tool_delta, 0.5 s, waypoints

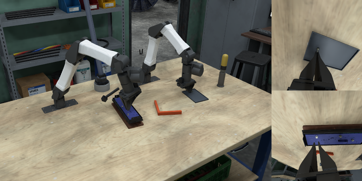R -40 763 1219, 27 95 13, -55 4 83, 10. L 343 838 1540, 1 100 0, 55 0 -83, 2. Camera 853, 0 48 88, 100 0 0

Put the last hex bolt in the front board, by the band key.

R421477528545514460503 L462506476500492469498
